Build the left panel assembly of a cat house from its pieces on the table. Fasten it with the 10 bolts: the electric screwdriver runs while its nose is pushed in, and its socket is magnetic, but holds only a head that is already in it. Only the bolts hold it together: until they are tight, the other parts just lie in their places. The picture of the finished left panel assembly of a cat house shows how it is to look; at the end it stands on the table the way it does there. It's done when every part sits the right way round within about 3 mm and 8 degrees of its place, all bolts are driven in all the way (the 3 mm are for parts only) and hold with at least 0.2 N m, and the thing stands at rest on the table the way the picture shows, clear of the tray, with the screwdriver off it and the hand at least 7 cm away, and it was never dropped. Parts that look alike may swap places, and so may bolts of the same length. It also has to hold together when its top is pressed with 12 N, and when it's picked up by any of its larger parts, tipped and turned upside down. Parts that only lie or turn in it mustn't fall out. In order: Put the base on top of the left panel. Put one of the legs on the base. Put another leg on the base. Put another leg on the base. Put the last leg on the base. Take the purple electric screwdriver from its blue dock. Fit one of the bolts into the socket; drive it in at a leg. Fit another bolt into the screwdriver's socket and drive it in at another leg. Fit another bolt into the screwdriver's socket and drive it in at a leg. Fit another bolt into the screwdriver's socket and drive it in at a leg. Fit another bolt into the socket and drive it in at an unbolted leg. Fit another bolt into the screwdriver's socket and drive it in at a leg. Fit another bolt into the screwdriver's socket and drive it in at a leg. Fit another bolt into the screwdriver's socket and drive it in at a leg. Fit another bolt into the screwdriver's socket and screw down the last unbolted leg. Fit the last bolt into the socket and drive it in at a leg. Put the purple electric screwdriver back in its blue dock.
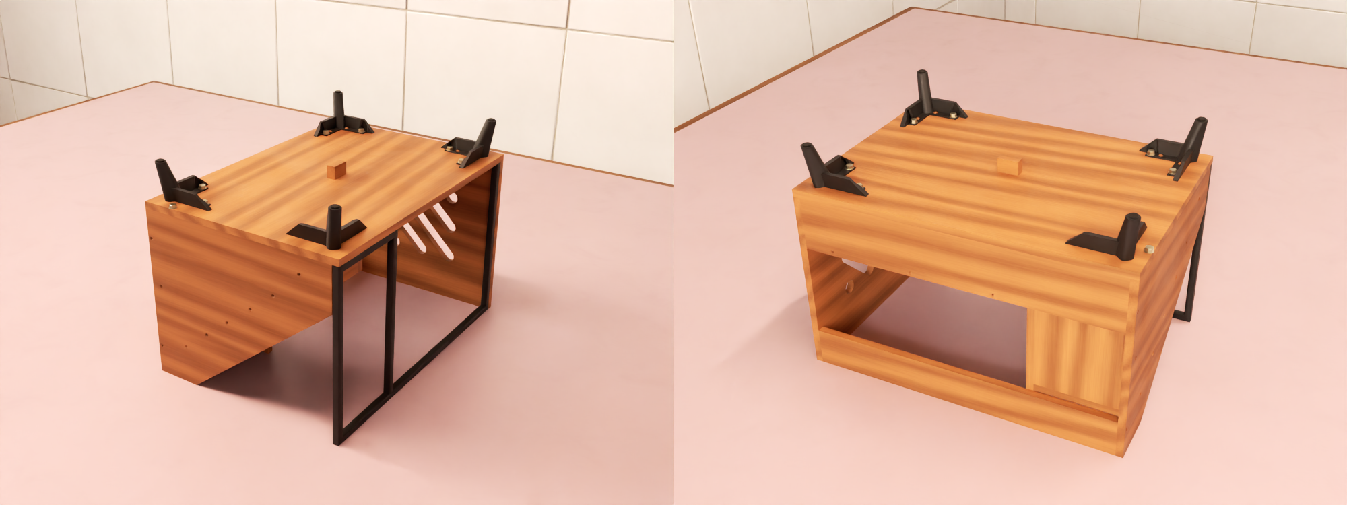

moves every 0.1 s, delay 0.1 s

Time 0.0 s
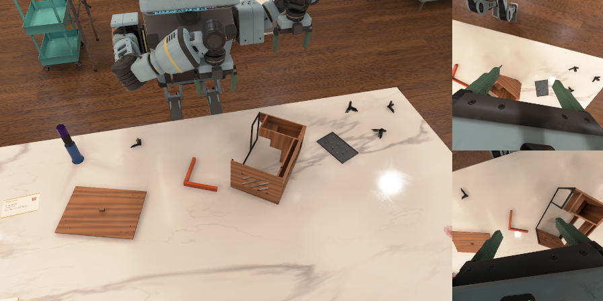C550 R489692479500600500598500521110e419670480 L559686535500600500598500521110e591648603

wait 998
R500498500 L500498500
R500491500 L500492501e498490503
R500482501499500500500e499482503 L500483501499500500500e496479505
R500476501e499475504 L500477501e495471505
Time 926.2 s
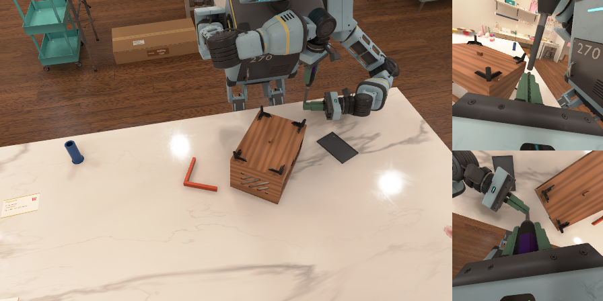C550 R572691494501600500430501428029e497647475 L572722495400507506506500600002e669727555

R500504501
R501505501
R500505501
R500505501
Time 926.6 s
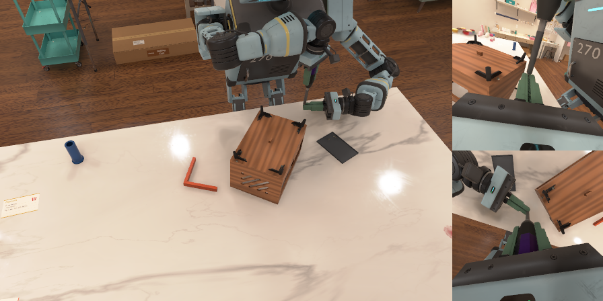C550 R572693495501600500430501428029e497648475 L572723495400508506506500600002e669727555

R500506500
R500506500 L500498500500500501508
R500506500
hold
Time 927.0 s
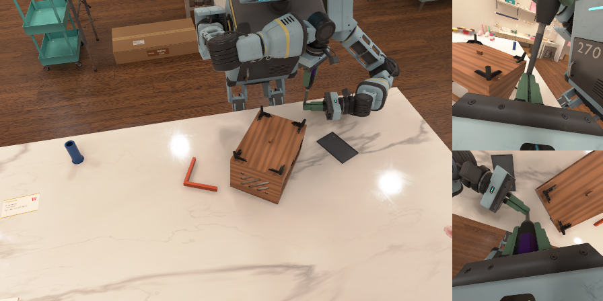C550 R572694495501600500431501428029e497649475 L572723495401508506506500600003e669727555

hold
hold
hold
hold
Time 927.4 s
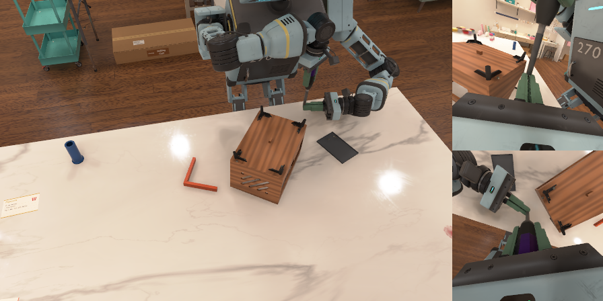C550 R572694495501600500431501428029e497649475 L572723495401508507507500600003e669727555

hold
R500501500
R500499500
R500498500
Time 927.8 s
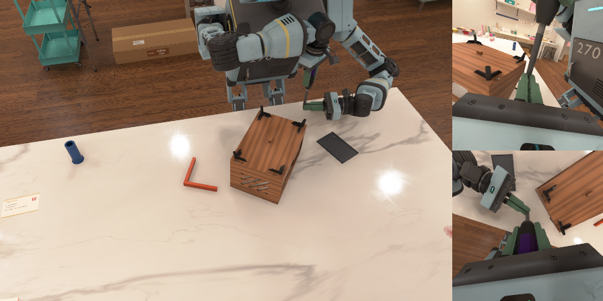C550 R572694495501600500431501428029e497649475 L572723495401508506506500600003e669727555

R500499500
L500499500
hold
hold
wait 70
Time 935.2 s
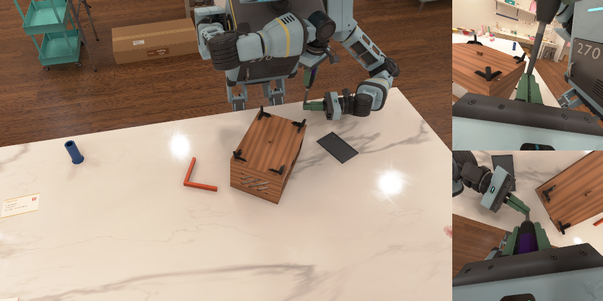C550 R572693495501600500430501428029e497648475 L572722495400508506506500600003e669727555

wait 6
L500499500500500500514
L500499500500500500506
hold
L500501500500500500497
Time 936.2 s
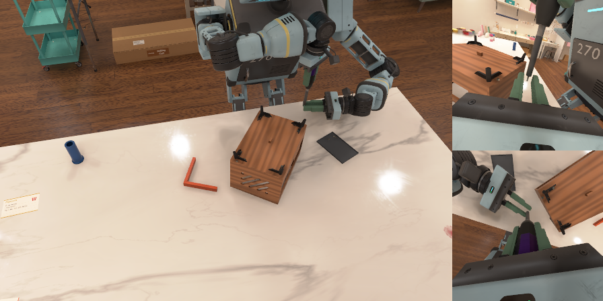C550 R572694495501600500430501428029e497648475 L572722495400508506506500600011e669726555

L501501500500500500497
R500496500 L503500500500500500497
R500493500 L506500500499500500500
R498492498 L511502500495501499500
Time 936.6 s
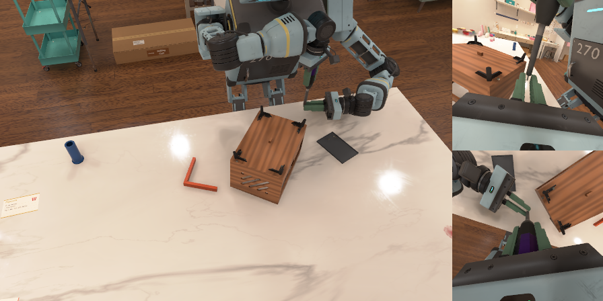C550 R572692495501600500430501428029e497648475 L573722495400508506506501600009e670726555

R496492493 L514504500490502496504
R490494484 L515506499481503493500
R485497476 L514509499473505490500
R482504469 L513514499467508487500
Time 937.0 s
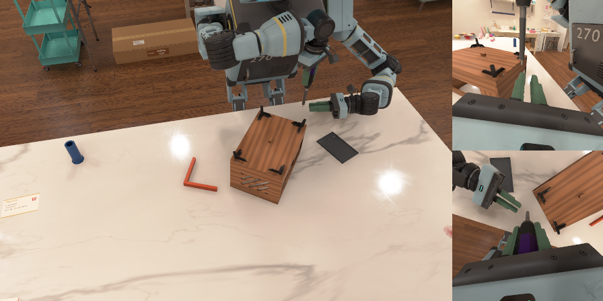C550 R568690488501600500431501428029e493648474 L579725494402519507512526596013e672724556

R482509467 L512515500463510486500e506491497
R485511474 L512515500461513485500
R488510485 L512515499461516485500
R493508493 L511515500463519485500
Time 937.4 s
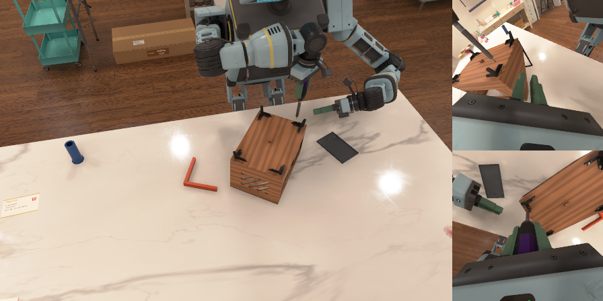C550 R562694478501600501430501428029e486652472 L584731494409541507534564569013e674721555

R497507497 L511515501465521485500
L512515501466523485500
L513515501467525484500
L513515500469527484500
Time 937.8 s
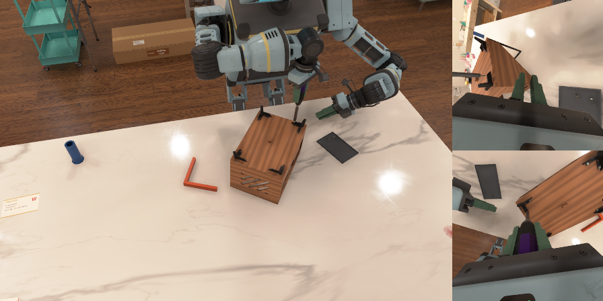C550 R561697477501600500431501428029e484654472 L589737494423564506564575514013e674719553

L514514500471529484500
L513514500474531484500
L513513500476533484500
L513514500478535484500e499493489
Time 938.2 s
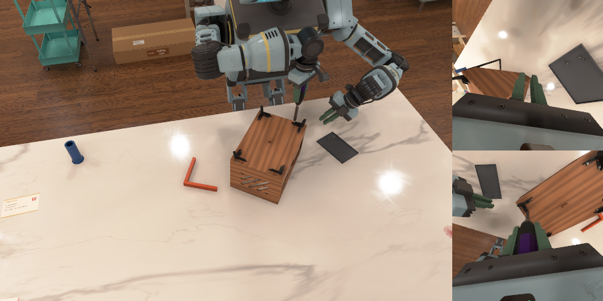C550 R561697477501600500430501428029e484654472 L595744494447585505571548448013e674717548

L513514499480536484500
L513514499483536484500
L514514500485538484500
L515513500487539483500
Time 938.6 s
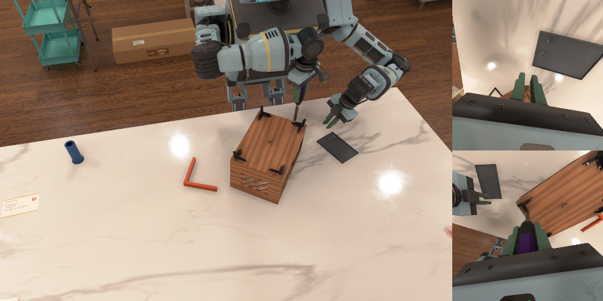C550 R561697477501600500430501428029e484654472 L600750494468595504543518412013e673715544

L514512500490538483500
L512510499493534485500
L511508499495529487500
L508506500497521491500
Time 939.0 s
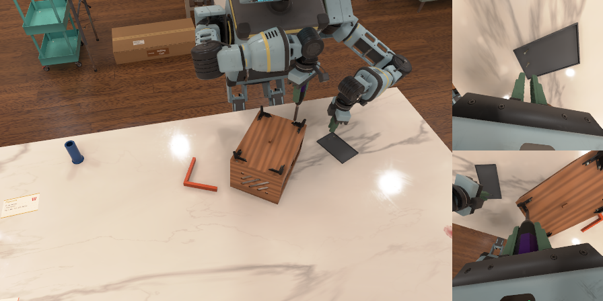C550 R561697477501600500430501428029e484654472 L607755494495600501488500401013e671713539

L505504500499514494500
hold
hold
hold
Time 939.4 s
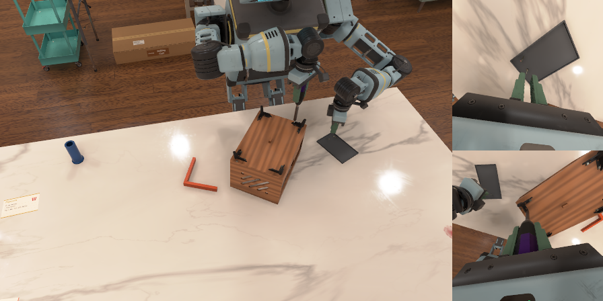C550 R561697477501600500430501428029e484654472 L608756494500600500476500403013e670713538

hold
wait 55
R499501500
R499503501
R500504501
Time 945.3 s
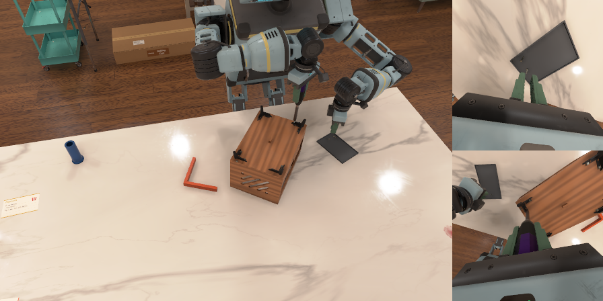C550 R561697477501600500430501428029e484654472 L608756494500600500476500403013e670713538

R500505500
R500505500
R500505500
R501503500
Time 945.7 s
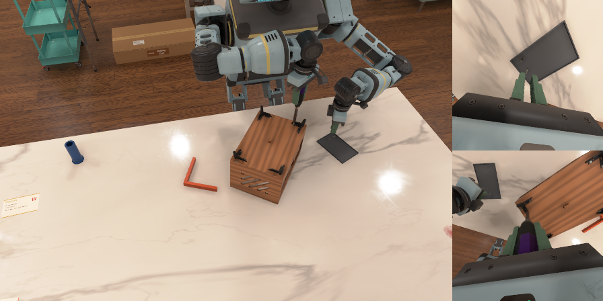C550 R561700477501600500430501428029e484655471 L608756494500600500476500403013e670713538

R501502500
hold
hold
hold
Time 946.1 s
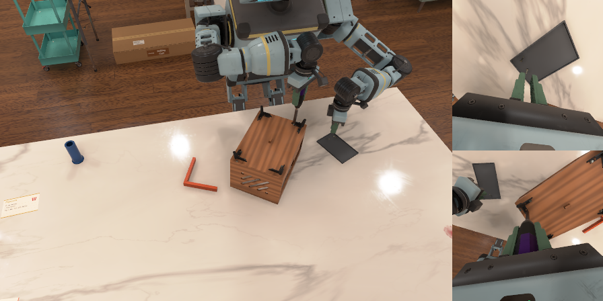C550 R561701477501600500430501428029e484656471 L608756494500600500476500403013e670713538

hold
R500499500
hold
hold
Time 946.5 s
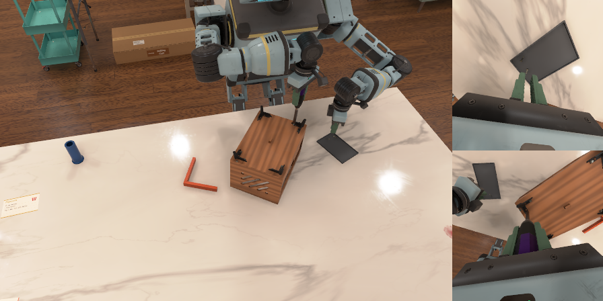C550 R561701477501600500430501428029e484656471 L608756494500600500476500403013e670713538

hold
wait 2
R500500500
R500502500
R500504500
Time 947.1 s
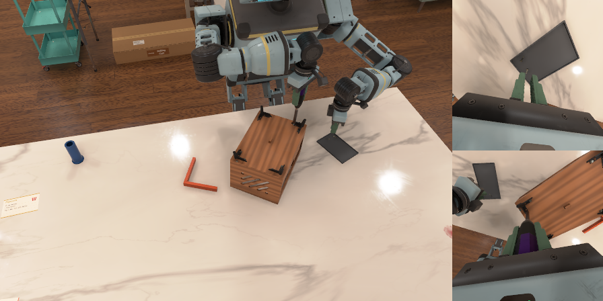C550 R561701477501600500430501428029e484656471 L608756494500600500476500403013e670713538

R500505500
R500504500
hold
hold
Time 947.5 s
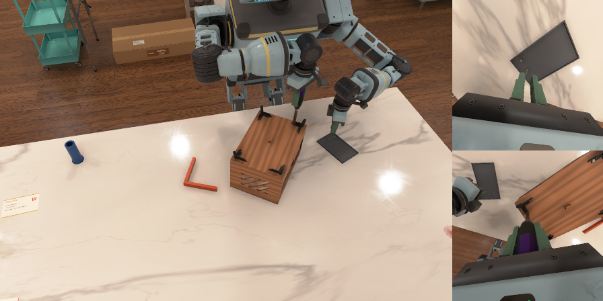C550 R561702477501600500430501428029e484656471 L608756494500600500476500403013e670713538

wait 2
R500504500
hold
R501504500
R501504500
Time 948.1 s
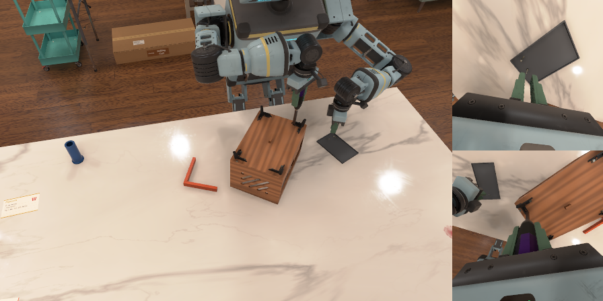C550 R561702477501600500430501428029e484657471 L608756494500600500476500403013e670713538

hold
R500504500
hold
hold
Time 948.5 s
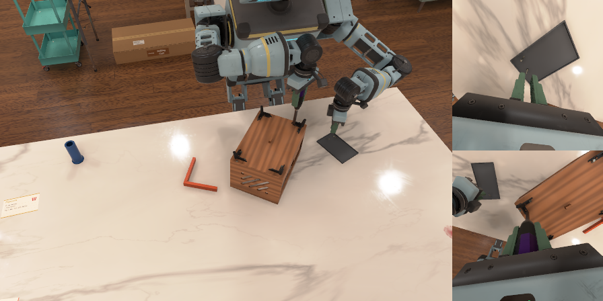C550 R561702477501600500430500428029e484657471 L608756494500600500476500403013e670713538

R500505500
hold
R501504500
hold
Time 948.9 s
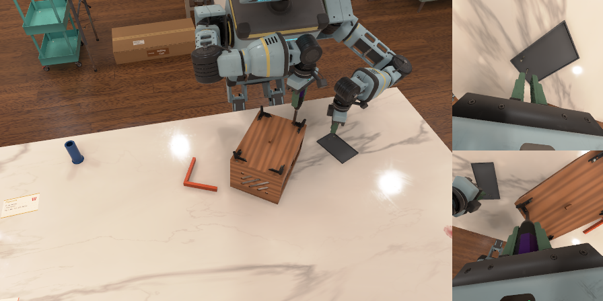C550 R561703477501600500430500428029e484657471 L608756494500600500476500403013e670713538

hold
hold
R500505500
hold
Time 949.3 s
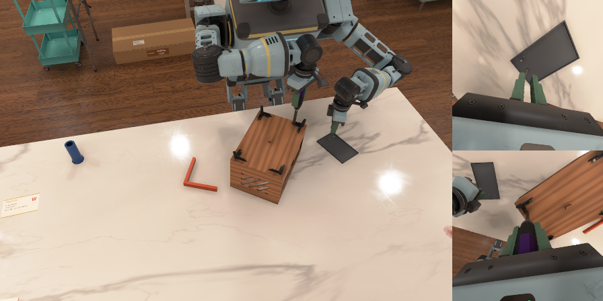C550 R561703477500600500430500428029e484657471 L608756494500600500476500403013e670713538

hold
hold
hold
hold
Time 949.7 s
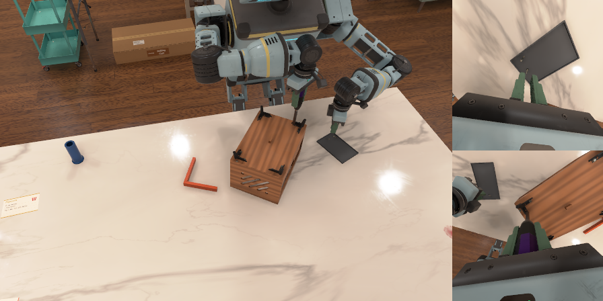C550 R561703477501600500430500428029e484657471 L608756494500600500476500403013e670713538

hold
hold
hold
hold
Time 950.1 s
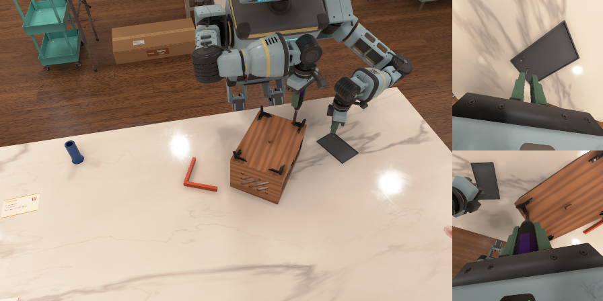C550 R561703477501600500430500428029e484657471 L608756494500600500476500403013e670713538

hold
R501505500
hold
hold
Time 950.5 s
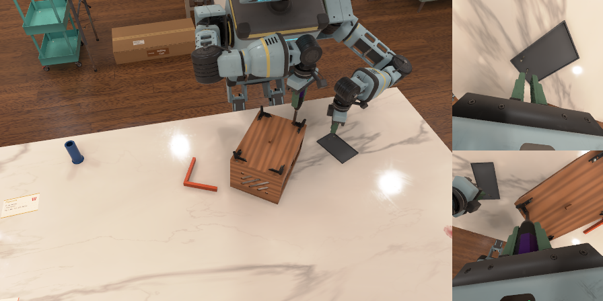C550 R561703477501600500430500428029e484657471 L608756494500600500476500403013e670713538

hold
hold
hold
hold
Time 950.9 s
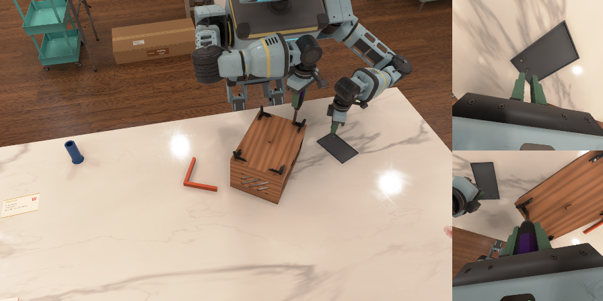C550 R561703477501600500430500428029e484657471 L608756494500600500476500403013e670713538

hold
R500504500
hold
hold
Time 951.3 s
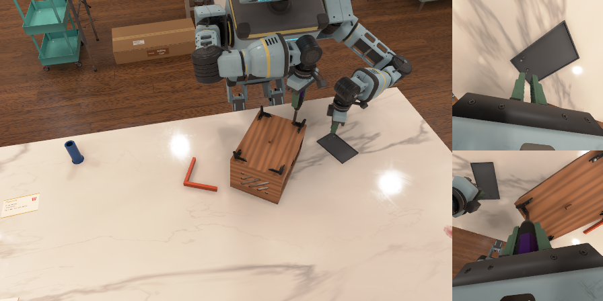C550 R561703477501600500430500428029e484657471 L608756494500600500476500403013e670713538

hold
R501505500
L500502500
L500505500500501500500
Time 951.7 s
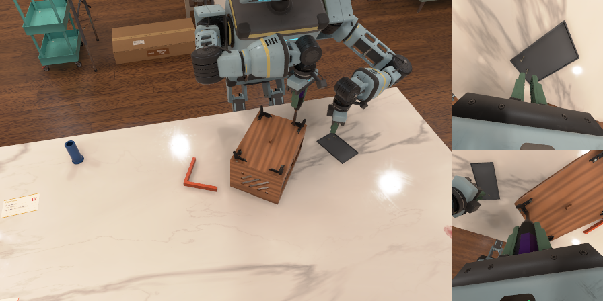C550 R561704477501600500430500428029e484657471 L608756494500600500476500403013e670713538

L500510500
L500516500
L500521500500501500500
L500523500
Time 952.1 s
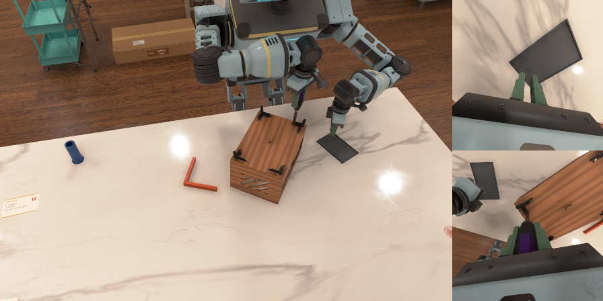C550 R561704477500600500430500428029e484657471 L608760494500600500475500403013e670714539

L501521500
L501516499
R500504500 L501511499
L500506500
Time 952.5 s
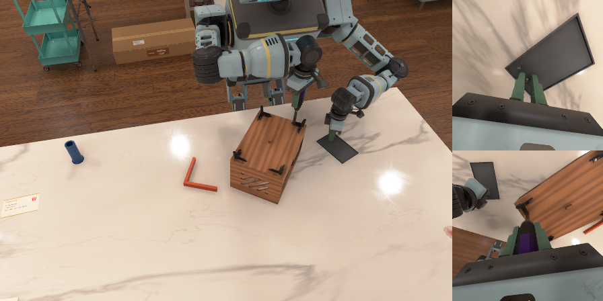C550 R561704477500600500430500428029e484657471 L608769494500600500475500403013e669718541

L500503501
hold
hold
L500501500500501500497
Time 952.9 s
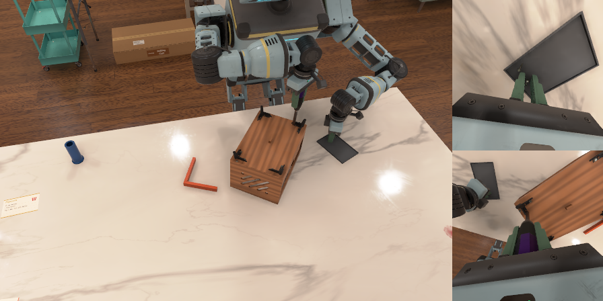C550 R561704477501600500430500428029e484657471 L608770494500600500475500403013e669718541

L500500500500501500496
L500501500500500500508
L500501499500500500497
L501500499500500500497
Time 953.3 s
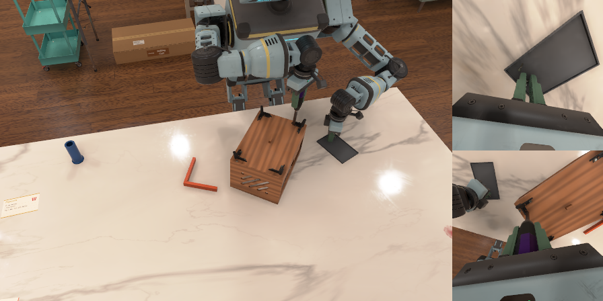C550 R561704477501600500430500428029e484657471 L608770494500600500474500403010e669718541

hold
hold
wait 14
L499499500
L500497498
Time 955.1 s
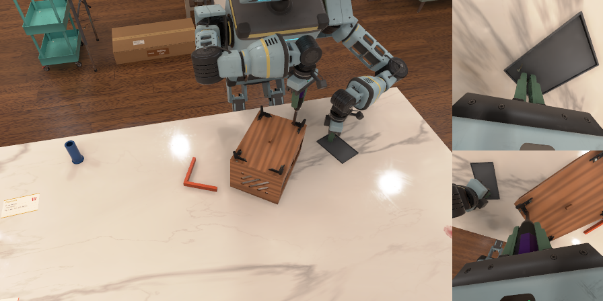C550 R561704477501600500430500428029e484657471 L608770494500600500474500403007e669718541

L502497495
L504499494
R501505500 L504501495
L503502496
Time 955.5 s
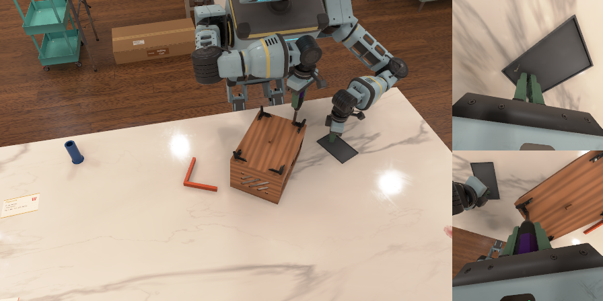C550 R561704477501600500430500428029e484657471 L609769492500600500474500403007e669717540

L503502498
L502502499
R500504500 L501501500500500500506
hold
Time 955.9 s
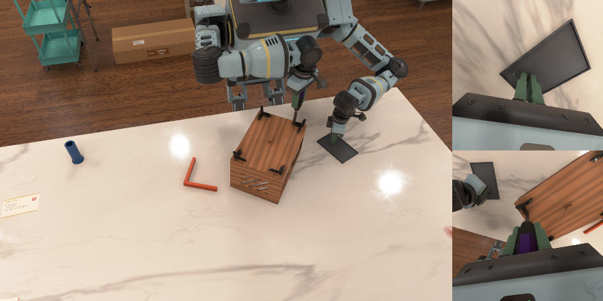C550 R561704477501600500430500428029e484657471 L610770491500600500474500403007e670717541

hold
L499499500
L499497499500500500497
L498493500
L496488501
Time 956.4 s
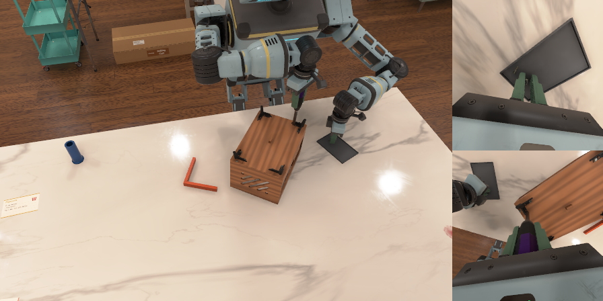C550 R561704477501600500430500428029e484657471 L610769491500600500474500403009e670717540

L494485501
L492483500e498493491
L493485500
L494489501
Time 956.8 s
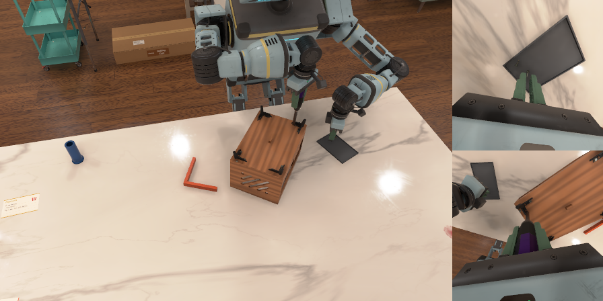C550 R561704477501600500430500428029e484657471 L608763492500600500474500403009e669715538

L496495501
hold
L500500500
hold
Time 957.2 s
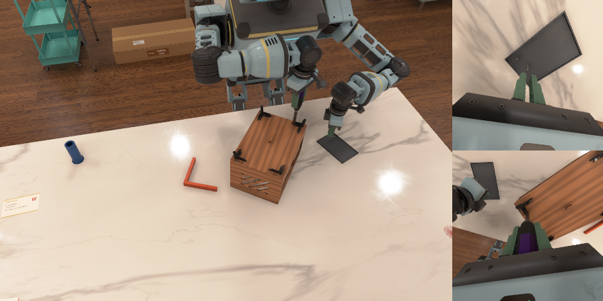C550 R561704477501600500430500428029e484657471 L606760492500600500474500403009e668714536

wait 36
L500501500
L500503499
L500507499500501500500
L500511500500502500500
L500514501
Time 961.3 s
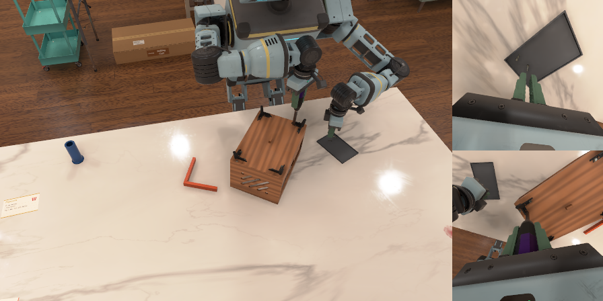C550 R561704477501600500430501428029e484657471 L606761492500600500473500404009e668715536

L501516501500502500500
L501516500
L501512500
L500507500
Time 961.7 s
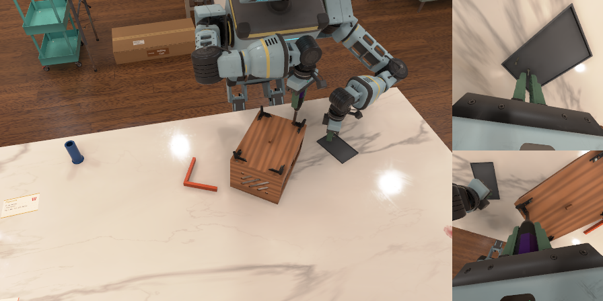C550 R561704477501600500430500428029e484657471 L606768492500600500471500404009e668717538

L500504499
hold
L500501500
L500501500500500500497
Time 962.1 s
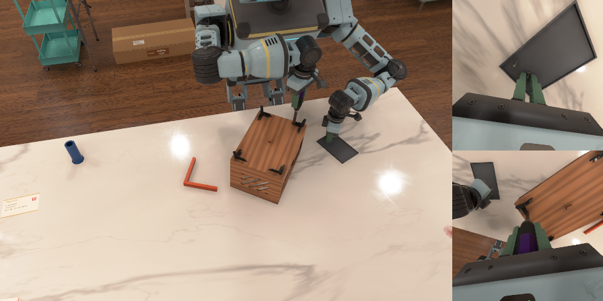C550 R561704477501600500430501428029e484657471 L606770492500600500471500404009e668718538

hold
L501500500
L501500500500500500497
hold
